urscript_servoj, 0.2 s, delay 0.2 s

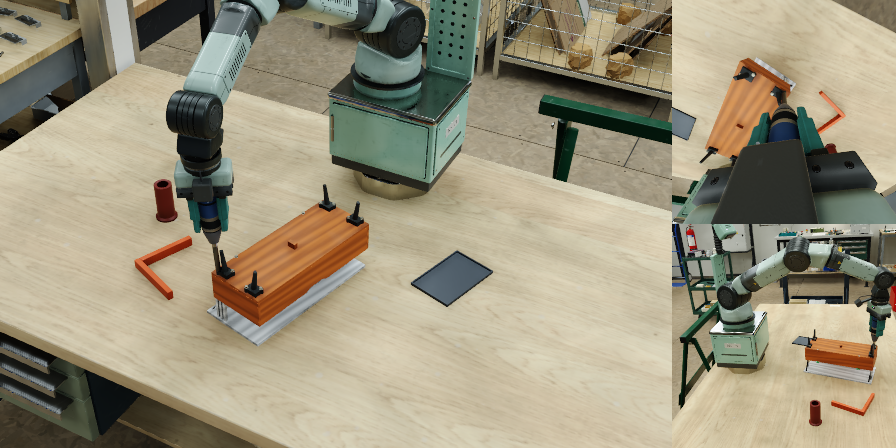R joints 20 55 29 64 -24 68 -22, 608 -84 240, -3 3 -100, 50 -86 -4, 37. Camera 1664 733 1239, -70 -38 -61, -47 88 0
servoj([0.3443, 0.9643, 0.5029, 1.1232, -0.4119, 1.1877, -0.3855])
rq_move(155)

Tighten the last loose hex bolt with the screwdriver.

servoj([0.3463, 0.9662, 0.5020, 1.1329, -0.4133, 1.1726, -0.3833])
rq_move(181)
